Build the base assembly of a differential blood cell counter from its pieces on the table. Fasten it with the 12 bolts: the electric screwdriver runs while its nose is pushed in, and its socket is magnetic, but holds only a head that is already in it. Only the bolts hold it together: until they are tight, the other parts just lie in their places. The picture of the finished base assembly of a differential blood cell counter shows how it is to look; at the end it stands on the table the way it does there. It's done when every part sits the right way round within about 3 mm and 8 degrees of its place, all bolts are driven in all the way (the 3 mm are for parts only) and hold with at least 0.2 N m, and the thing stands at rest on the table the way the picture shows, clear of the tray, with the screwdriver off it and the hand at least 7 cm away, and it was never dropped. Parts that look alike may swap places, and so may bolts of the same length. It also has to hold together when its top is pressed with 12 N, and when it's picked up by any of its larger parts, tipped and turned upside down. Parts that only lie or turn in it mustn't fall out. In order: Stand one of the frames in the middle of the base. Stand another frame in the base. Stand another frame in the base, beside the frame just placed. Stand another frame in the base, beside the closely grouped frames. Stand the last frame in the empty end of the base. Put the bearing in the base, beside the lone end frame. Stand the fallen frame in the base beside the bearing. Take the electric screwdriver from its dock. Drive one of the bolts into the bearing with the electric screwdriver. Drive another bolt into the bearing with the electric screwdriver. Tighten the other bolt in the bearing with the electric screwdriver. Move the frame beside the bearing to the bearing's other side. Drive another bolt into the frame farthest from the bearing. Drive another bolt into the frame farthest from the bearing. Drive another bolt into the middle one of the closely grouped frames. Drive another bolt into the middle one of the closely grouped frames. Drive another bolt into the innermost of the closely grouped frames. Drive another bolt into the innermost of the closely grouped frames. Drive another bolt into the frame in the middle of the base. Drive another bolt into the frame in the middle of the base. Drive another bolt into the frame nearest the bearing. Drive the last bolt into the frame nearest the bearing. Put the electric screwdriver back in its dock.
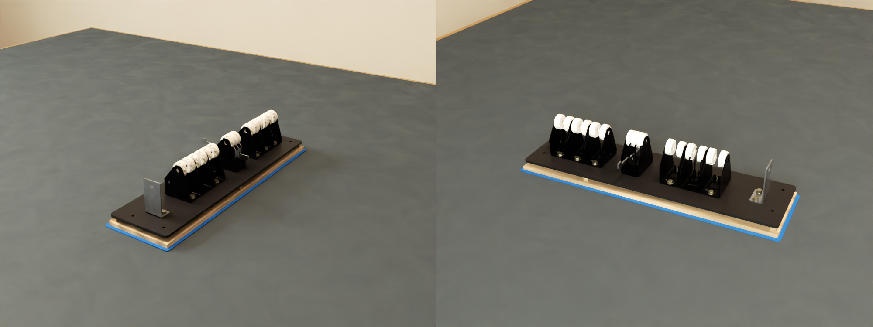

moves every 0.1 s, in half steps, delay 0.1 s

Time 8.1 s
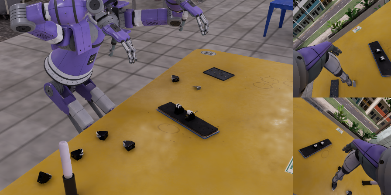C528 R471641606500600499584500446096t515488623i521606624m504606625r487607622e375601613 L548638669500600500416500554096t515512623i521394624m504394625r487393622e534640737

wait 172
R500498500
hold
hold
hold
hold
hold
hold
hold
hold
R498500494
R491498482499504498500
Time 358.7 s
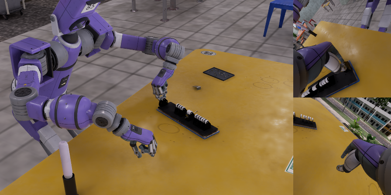C528 R494698518512599508599489495017t515524625i515570625m506543574r490540566e392652531 L511707639513599499578490562005t515467624i515439625m507455563r490456555e501673717

hold
L498502501
L498504501t501490498
L498504501
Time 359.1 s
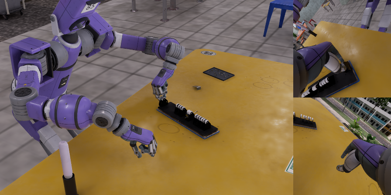C528 R494698518512599508599489495017t515524625i515570625m506543574r490540566e392652531 L511707639513599499578490562005t514467624i515439625m507455563r490456555e500673717

L500504500i501508498
L500504500
hold
L500502500t502491497i502510497
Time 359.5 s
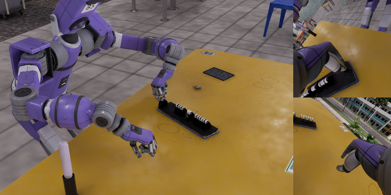C528 R494698518512599508599489495017t515524625i515570625m506543574r490540566e392652531 L511708639513599499578490562005t514467625i515438626m507455563r490456555e500673717

hold
L500502500
Lt501491497
L500502500
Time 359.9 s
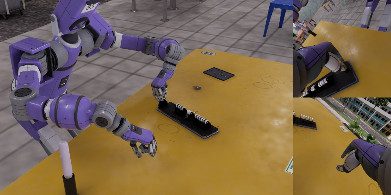C528 R494698518512599508599489495017t515524625i515570625m506543574r490540566e392652531 L511708639513599499578490562005t515467624i516439626m507455563r490456555e500674717

hold
Li501509498
L499502498
hold
L500500500i501509497
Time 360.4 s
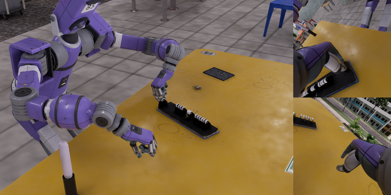C528 R493698518512599508599489495017t515524625i515570625m506543574r490540566e392652531 L511709639513599499578490562005t515467624i516439626m507455563r490456555e500674717

hold
hold
hold
hold
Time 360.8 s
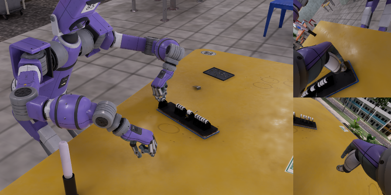C528 R494698518512599508599489495017t515524625i515570625m506543574r490540566e392652531 L511708639513599499578490562005t515467624i516439626m507455563r490456555e500674717

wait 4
Lt501492498i501507498
Lt500497499i500503499
Lt500501500i500499500
Lt500501500i500499500
Lt500502500i500498500
Lt500502500i500498500
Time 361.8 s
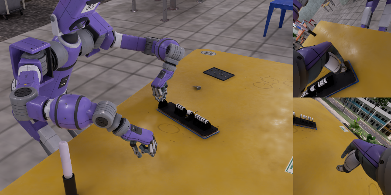C528 R493698518512599508599489495017t515524625i515570625m506543574r490540566e392652531 L511708639513599499578490562008t515469624i515437626m507455563r490456555e500674717

Lt500504500i500496500m500500501
Lt500505500i499495500m500499504r500502504
Lm500500506r500503506
Li500498500m500500506r500502507
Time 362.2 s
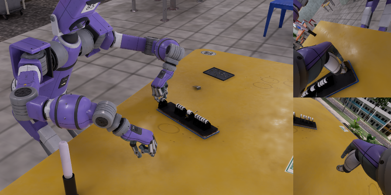C528 R493698518512599508599489495017t515524625i515570625m506543574r490540566e392652531 L511708639513599499578490562016t515474624i515431626m507455568r490459560e500674717

Lm500503505r500501506
Lm500502504r500501504
Lm500501504r500501503
hold
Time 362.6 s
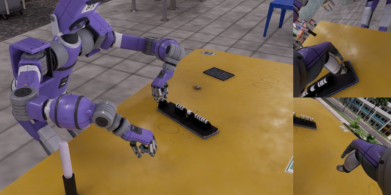C528 R494698518512599508599489495017t515524625i515570625m506543574r490540566e392652531 L511708639513599499578490562016t515475624i515431626m507457573r490460565e500674717

Lr500500501
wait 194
L500494500
L498480501
L501464504500504500500t500501500
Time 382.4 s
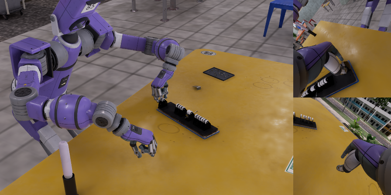C528 R494698518512599508599489495017t515524625i515570625m506543574r490540566e392652531 L511708639513599499578490562016t515475624i515431626m507457574r490460566e500673717

L513452515499516502500
L529458529498530507500t500502500i499498500
L550482544494546510500i500498500
L564506557495554512500e511488478
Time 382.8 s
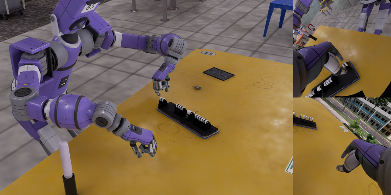C528 R493698518512599508599489495017t515524625i515570625m506543574r490540566e392652531 L515699643510599496587493550018t515476624i515430626m507457574r490460566e502670715

L571518563495554512500e515472479
L576518566496550509500e519458478
L576518566499538504500e517454479
L579518567504526499500e515452479
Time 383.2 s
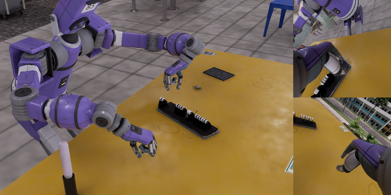C528 R494698518512599508599489494017t515524625i515570625m506543574r490540566e392652531 L529703655500599490599502515019t515477624i515429626m507457574r490460566e505663711

L574516567507510494500e512454484
L575516568509494489500e507464490
L573516569513478486500
L570520566514468484500
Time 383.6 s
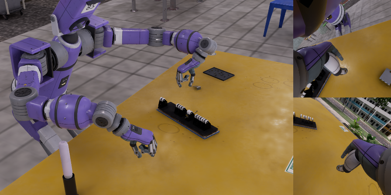C528 R493698518512599508599489494017t515524625i515570625m506543574r490540566e392652532 L545706669503600494599498512019t515477624i515429626m507457574r490460566e507656708

L568520560514462484500
L558518552512464484500
L538522541509476489500
L518522526506488492500
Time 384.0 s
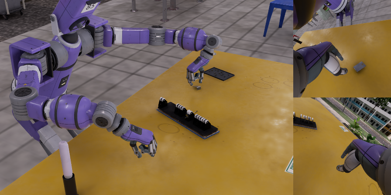C528 R494698518512599508599489494017t515524625i515570625m506543574r490540566e392652531 L558710681513599504593487535019t515477624i515429626m507457574r490460566e508656706

L508514512
hold
hold
hold
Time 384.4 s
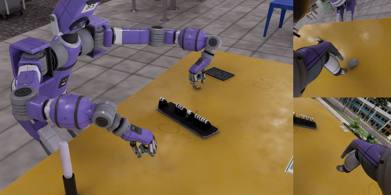C528 R494698518512599508599489495017t515524625i515570625m506543574r490540566e392652531 L559712683515599506591484537019t515477624i515429626m507457574r490460566e507657707

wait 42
L500504506500494500500
L499508519499488502500
L498512523499486502500
L497516519498488501500
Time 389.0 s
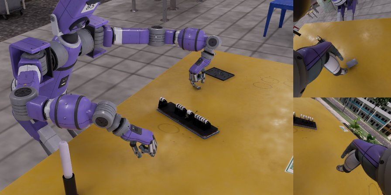C528 R493698518512599508599489495017t515524625i515570625m506543574r490540566e392652531 L559713686514599506589485542019t515477624i515429626m507457574r490460566e507657709

L499518513500492500500
L502516506
L502514499
L501514502
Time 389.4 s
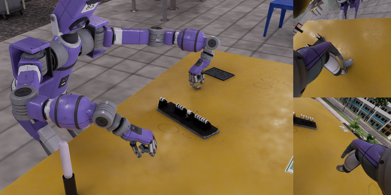C528 R493698518512599508599489494017t515524625i515570625m506543574r490540566e392652531 L559716688513599507587485547019t515477624i515429626m507457574r490460566e506659709

hold
L501504502
hold
hold
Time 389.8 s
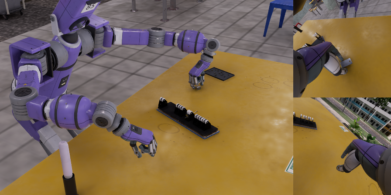C528 R493698518512599508599489495017t515524625i515570625m506543574r490540566e392652531 L559718688514599507587485547019t515477624i515429626m507457574r490460566e506659709

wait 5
L500502500
L500504500
hold
L500504500
L500504500
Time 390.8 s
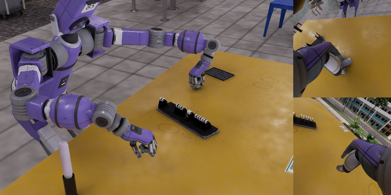C528 R494698518512599508599489495017t515524625i515570625m506543574r490540566e392652531 L559718688513599507587485547019t515477624i515429626m507457574r490460566e506660709

L500500500
Li499500500
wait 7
Lt500498500i500503500
Lt500495500i500506500
Li500506500
Lt501496500i501506500
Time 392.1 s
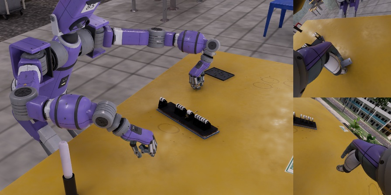C528 R493698518512599508599489495017t515524625i515570625m506543574r490540566e392652531 L559718688514599507587485547012t515473624i515434626m507457574r490460566e506660709

Lt500496500i501507500
Lt500496500i501507500
Lt500499500i500503499
Lt501495498i501506497m500500499r500500499
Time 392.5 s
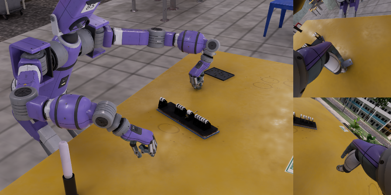C528 R493698518512599508599489495017t515524625i515570625m506543574r490540566e392652531 L559718688514599507587485547009t515472625i515438626m507457574r490460566e506660709

Lt501491497i501509496m500500497r500500497
Li501507498
Li501505499m500500497r500500497
Lt500495499m500500497r500500497
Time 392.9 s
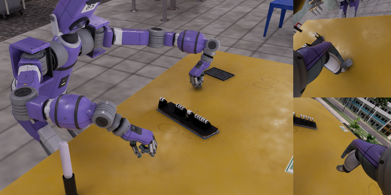C528 R493698518512599508599489495017t515524625i515570625m506543574r490540566e392652532 L559718688514599507587485547002t516467623i516444624m507457570r490460562e506660709

Lm500500497
Li501504499m500500497r500500497
Li500503499m500500497r500499497
Lm500500497
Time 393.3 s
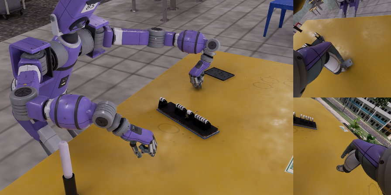C528 R493698518512599508599489495017t515524625i515570625m506543574r490540566e392652531 L559718688514599507587485547002t516468623i517444624m507456567r490460559e506660709

L500498500m500499498r500499499
L500496500r500499499
L500494500
L500494500t500497500i501502500m500500499r500499499
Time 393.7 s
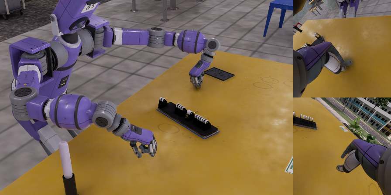C528 R493698518512599508599489495017t515524625i515570625m506543574r490540566e392652531 L559718688514599507587485547000t516464622i517447623m507456565r490458558e506659709

L500492500i500502500m500500498r500499499
L499492498i500502500
L500492500t500497499i500503499r500499499
L500494500i501504499
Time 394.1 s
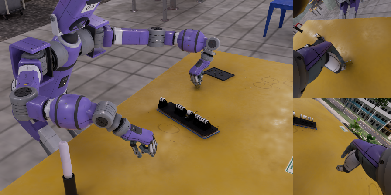C528 R493698518512599508599489495017t515524625i515570625m506543574r490540566e392652531 L559716688514599507587485547000t516462623i517448624m507456563r490457557e506659709

hold
hold
hold
Lt500497499
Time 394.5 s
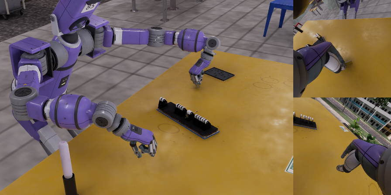C528 R494698518512599508599489495017t515524625i515570625m506543574r490540566e392652531 L559716688514599507587485547000t516462622i517449624m507455562r490457556e506658710

hold
hold
Lm500499499
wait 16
L499492496500496500500
L498482492500490500500
L495480481500472500500
L492488465500452500500
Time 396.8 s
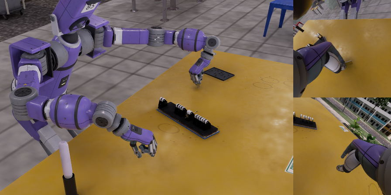C528 R494698518512599508599489495017t515524625i515570625m506543574r490540566e392652531 L559713686513599508583485554000t516462622i517449624m507455562r490457556e506658712

L490494455501438502500
L489496451497430505500
L489496453494428510500
L491496453490428515500e488502530
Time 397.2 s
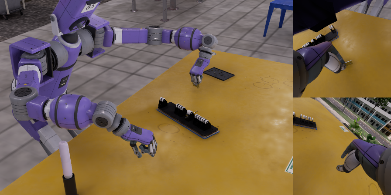C528 R494698518512599508599489495017t515524625i515570625m506543574r490540566e392652532 L556712678507599512554486583000t516462622i517449624m507455562r490457556e503660719

L494496456489434520500
L493496458487438520500
L496506470490452517500
L498518484493472510500
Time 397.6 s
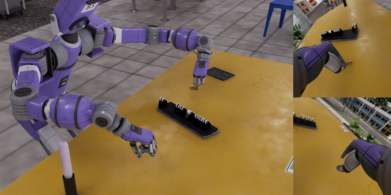C528 R494698518512599508599489495017t515524625i515570625m506543574r490540566e392652532 L554711669489599504513497599000t516462622i517449624m507455562r490457556e501661724

L500518494495488505500
L499510498
Lt501497500
hold
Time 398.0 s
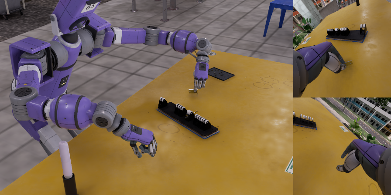C528 R493698518512599508599489495017t515524625i515570625m506543574r490540566e392652532 L554714667485599501504500600000t516462623i517449624m507455562r490457556e501662724

Li500503499
Lt501496499
Li500504499
hold
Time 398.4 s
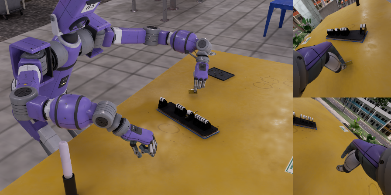C528 R494698518512599508599489495017t515524625i515570625m506543574r490540566e392652532 L554714667485599501504500600000t516462623i517449624m507455562r490457556e500662724

hold
L500504500i501505499
L500508500t500495499
L502510499i501505498
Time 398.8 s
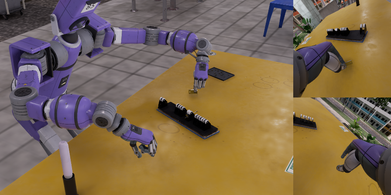C528 R493698518512599508599489495017t515524625i515570625m506543574r490540566e392652532 L554715667485599501504500600000t516462623i517449624m507455562r490457556e500662724

L502510499t500494498
L500510500t501493498i501505498
L498510501
L498508501
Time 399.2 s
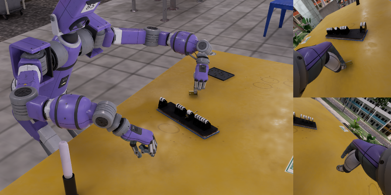C528 R494698518512599508599489495017t515524625i515570625m506543574r490540566e392652532 L554717668485599501504500600000t516461623i517449624m507455562r490457556e500663724

L500508500t500495499
L500500500i500506498
hold
Lt501493497
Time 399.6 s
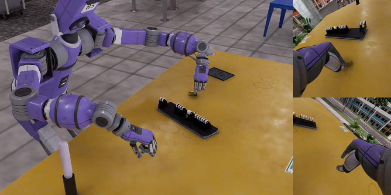C528 R493698518512599508599489495017t515524625i515570625m506543574r490540566e392652532 L554717668485599501504500600000t516462624i517449625m507455562r490457556e500663723

Lt501493498i501506498
hold
hold
hold
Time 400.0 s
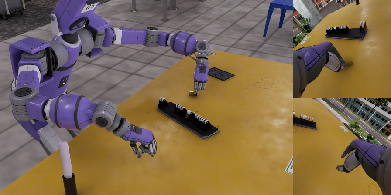C528 R493698518512599508599489495017t515524625i515570625m506543574r490540566e392652532 L554717668485599501504500600000t516462624i517449625m507455562r490457556e500663724

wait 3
Lt500497499i500503499
Lt500501500i500499500
Li500499500
Lt500502500i500498500
Lt500502500i499498500
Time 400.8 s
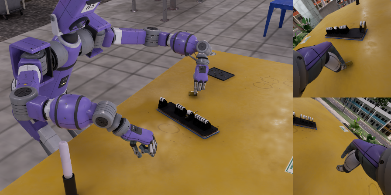C528 R493698518512599508599489495017t515524625i515570625m506543574r490540566e392652532 L554717668485599501504500600000t516464624i517448625m507455562r490457556e500663724

Lt500504500i499496500
Lt500509500i499488500m500501505r500502504
Lt500513500i499484500m500501504r500501505
Lt500509500i499486501m499501507r500501505
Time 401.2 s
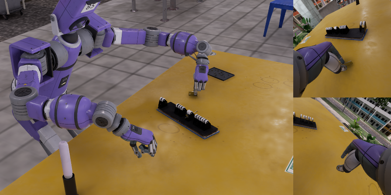C528 R493698518512599508599489495017t515524625i515570625m506543574r490540566e392652532 L554717668485599501504500600010t516472624i516437625m507456566r490458559e500663724

Lm499500503r500501505
Lm499501507r500501505
Lt500501500r500501504
hold
